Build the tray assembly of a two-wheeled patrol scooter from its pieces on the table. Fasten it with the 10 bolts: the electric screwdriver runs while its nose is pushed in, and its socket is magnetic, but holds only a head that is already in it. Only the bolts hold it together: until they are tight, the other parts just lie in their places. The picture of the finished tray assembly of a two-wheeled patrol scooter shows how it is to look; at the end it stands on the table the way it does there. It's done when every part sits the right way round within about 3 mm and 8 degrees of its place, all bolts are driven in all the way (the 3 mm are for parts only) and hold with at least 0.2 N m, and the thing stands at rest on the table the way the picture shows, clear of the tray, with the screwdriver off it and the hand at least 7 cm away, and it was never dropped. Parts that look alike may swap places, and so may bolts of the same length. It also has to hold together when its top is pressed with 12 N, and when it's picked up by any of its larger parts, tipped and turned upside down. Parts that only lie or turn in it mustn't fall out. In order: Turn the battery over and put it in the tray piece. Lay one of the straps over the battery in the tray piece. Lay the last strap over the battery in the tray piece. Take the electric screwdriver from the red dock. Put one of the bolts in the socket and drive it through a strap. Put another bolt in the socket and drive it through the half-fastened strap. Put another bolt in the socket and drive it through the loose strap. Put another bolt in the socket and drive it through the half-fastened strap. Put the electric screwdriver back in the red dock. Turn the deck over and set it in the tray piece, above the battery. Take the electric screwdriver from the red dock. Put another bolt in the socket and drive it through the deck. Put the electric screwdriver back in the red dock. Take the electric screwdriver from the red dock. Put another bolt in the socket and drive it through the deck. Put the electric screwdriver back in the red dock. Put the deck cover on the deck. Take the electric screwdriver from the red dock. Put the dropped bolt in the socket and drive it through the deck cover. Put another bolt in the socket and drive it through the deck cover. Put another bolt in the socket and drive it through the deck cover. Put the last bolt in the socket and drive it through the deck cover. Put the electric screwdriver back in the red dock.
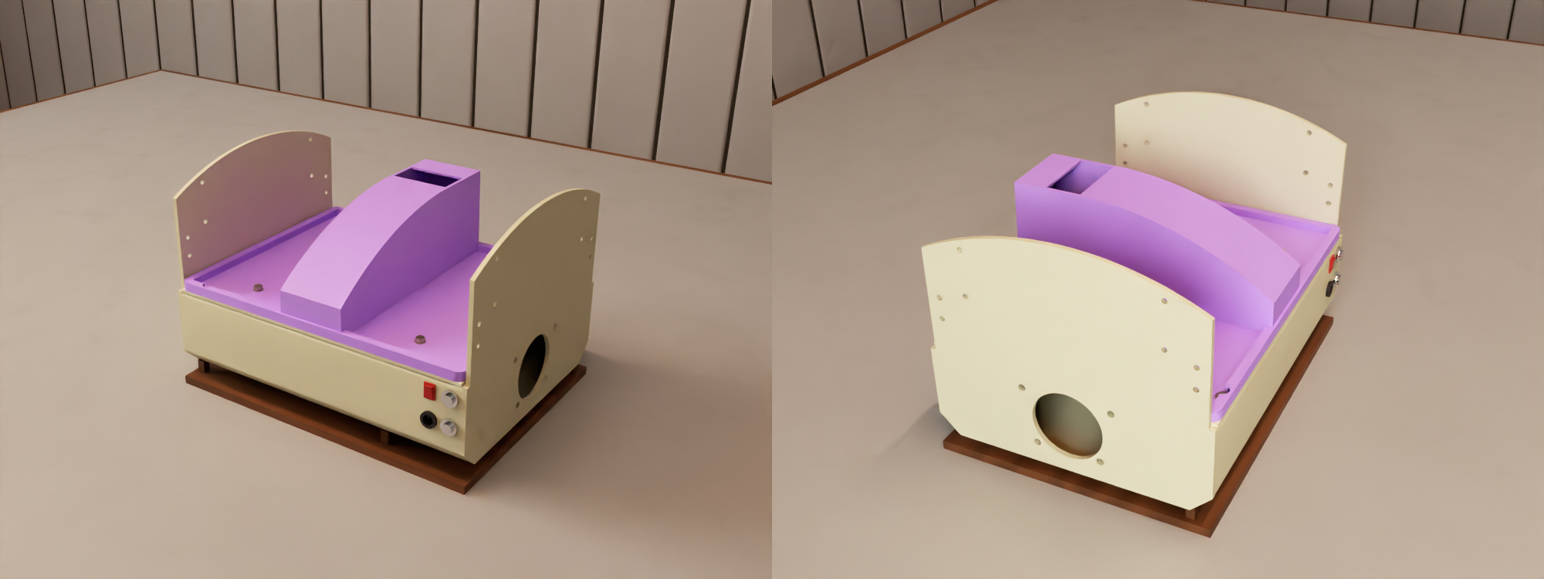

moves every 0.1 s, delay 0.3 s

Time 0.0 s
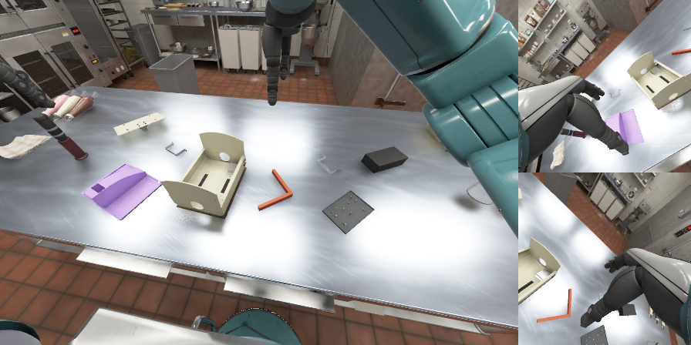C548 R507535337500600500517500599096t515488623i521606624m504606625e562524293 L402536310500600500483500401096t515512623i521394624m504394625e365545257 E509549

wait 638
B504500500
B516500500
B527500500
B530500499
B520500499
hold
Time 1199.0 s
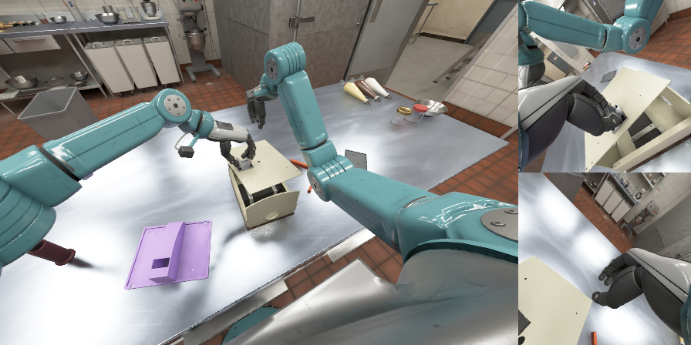C548 R498579377500600500456500590025t515527624i521567625m504567625e543581318 L487588343517598505409518464021t521474624i518429626m505447619e419545273 E473548

Lt499466486
hold
Lt500466487
hold
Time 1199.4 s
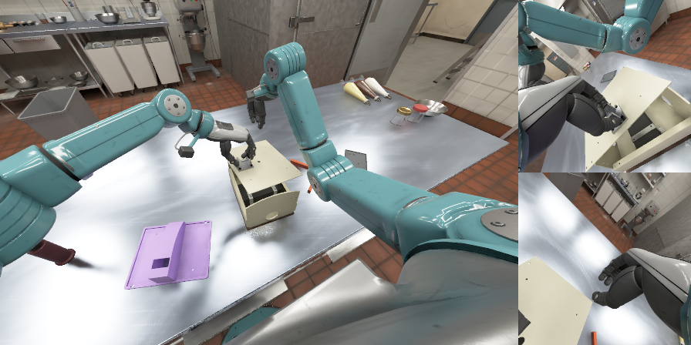C548 R498579377500600500456500590025t515527624i521567625m504567625e543581318 L487588343517598505409518464021t520474624i518429626m505447619e419545273 E473548

hold
hold
hold
hold
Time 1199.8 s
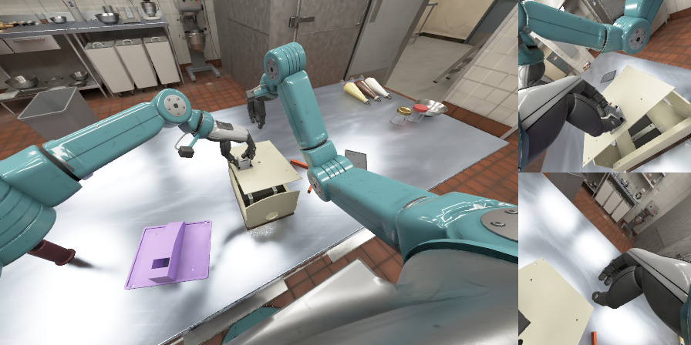C548 R498579377500600500456500590025t515527624i521567625m504567625e543581318 L487588343517598505408518464021t516474624i518429626m505446620e419545273 E473548

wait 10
Li502535485
hold
Lt504466487
hold
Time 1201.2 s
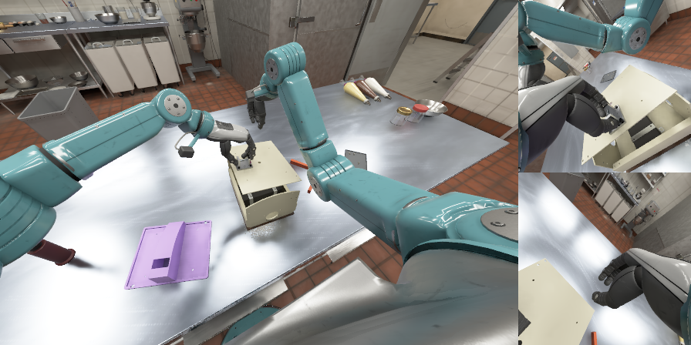C548 R498579377500600500456500590025t515527624i521567625m504567625e543581318 L487588343517598505408518464021t515474624i518429626m505446620e419545273 E473548

Lt508467487
Lt510467487
Lt511467487
hold
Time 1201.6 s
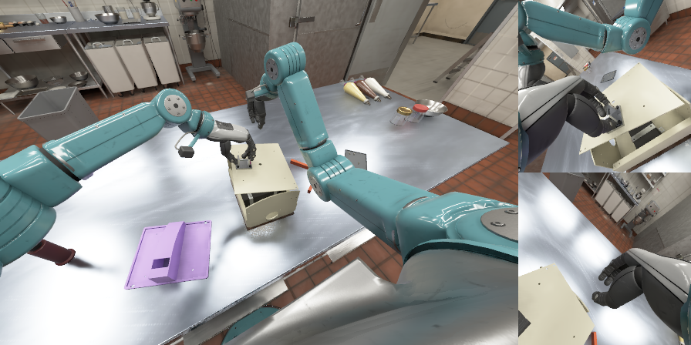C548 R498579377500600500456500590025t515527624i521567625m504567625e543581318 L487588343517598505408518464020t510473624i522429626m505445620e419545273 E473548

hold
hold
Lt510466487
hold
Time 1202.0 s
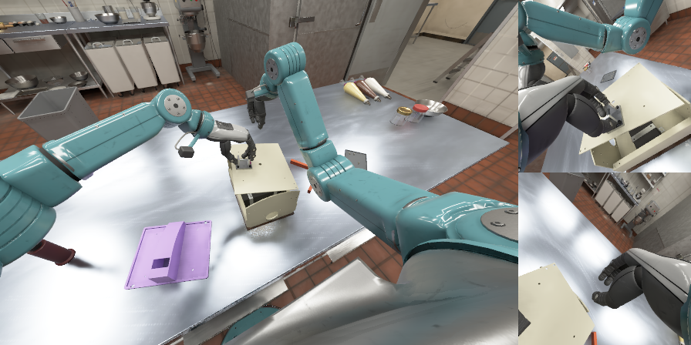C548 R498579377500600500456500590025t515527624i521567625m504567625e543581318 L487588343517598505408518464021t512473624i522429626m505446620e419545273 E473548

hold
hold
Lt510466486
hold
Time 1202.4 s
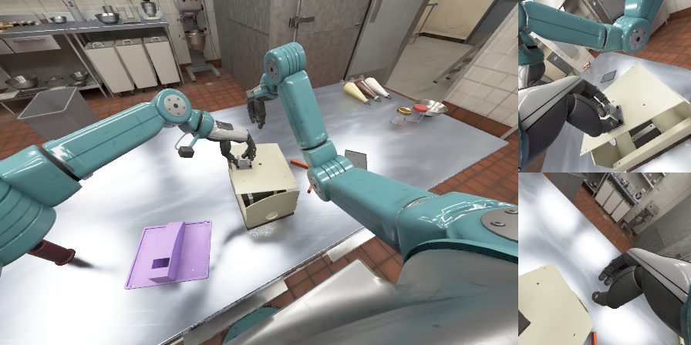C548 R498579377500600500456500590025t515527624i521567625m504567625e543581318 L487588343517598505408518464021t513473624i522429626m505446620e419545273 E473548

hold
hold
Lt507466486
hold
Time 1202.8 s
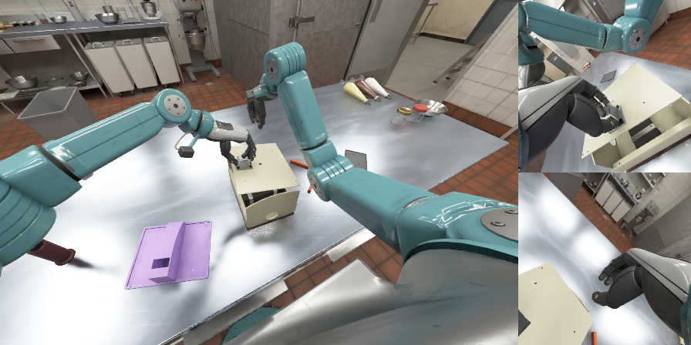C548 R498579377500600500456500590025t515527624i521567625m504567625e543581318 L487588343517598505408518464021t515474624i522429626m505446620e419545273 E473548

hold
hold
Lt506466486
hold
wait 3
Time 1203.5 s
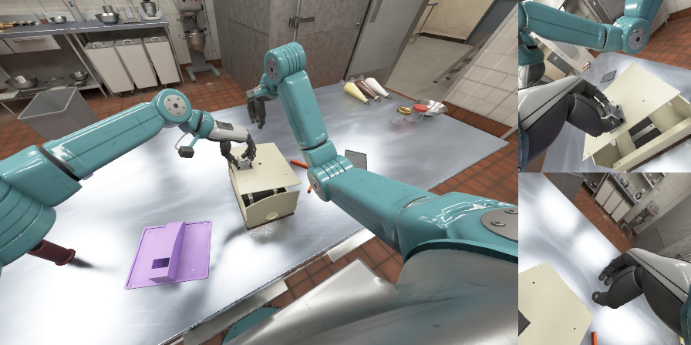C548 R498579377500600500456500590025t515527624i521567625m504567625e543581318 L487588343517598505408518464021t516474624i521429626m505446620e419545273 E473548

hold
hold
hold
hold
hold
hold
hold
hold
hold
hold
hold
Lt506466487
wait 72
Lt506466486
hold
hold
hold
hold
